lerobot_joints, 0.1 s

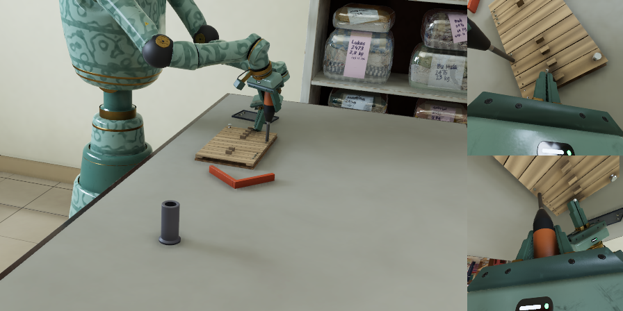R joints 51 19 -55 77 78 -80 4, 549 -52 137, 23 40 -89, -87 49 0, 37. L joints 38 -7 -6 44 68 -98 77, 494 21 35, -11 -64 -76, -73 57 -37, 2. Torso joints 399. Base. Camera 902 -1881 643, -23 91 -34, 96 27 6
{"right_j1.pos": 50.5, "right_j2.pos": 18.8, "right_j3.pos": -55.5, "right_j4.pos": 76.9, "right_j5.pos": 77.5, "right_j6.pos": -80.2, "right_j7.pos": 4.4, "right_grip.pos": 34, "left_j1.pos": 38.5, "left_j2.pos": -7.0, "left_j3.pos": -5.8, "left_j4.pos": 43.9, "left_j5.pos": 68.4, "left_j6.pos": -98.1, "left_j7.pos": 77.1, "left_grip.pos": 1, "t1.pos": 398.9, "forward.pos": 0.0, "left.pos": 0.0, "turn_left.pos": 0.0}

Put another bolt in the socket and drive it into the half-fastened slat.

{"right_j1.pos": 50.3, "right_j2.pos": 18.6, "right_j3.pos": -55.5, "right_j4.pos": 76.1, "right_j5.pos": 77.3, "right_j6.pos": -79.7, "right_j7.pos": 3.9, "right_grip.pos": 0, "left_j1.pos": 38.7, "left_j2.pos": -7.1, "left_j3.pos": -5.9, "left_j4.pos": 43.1, "left_j5.pos": 68.1, "left_j6.pos": -97.4, "left_j7.pos": 76.5, "left_grip.pos": 0, "t1.pos": 398.5, "forward.pos": 0.0, "left.pos": 0.0, "turn_left.pos": 0.0}
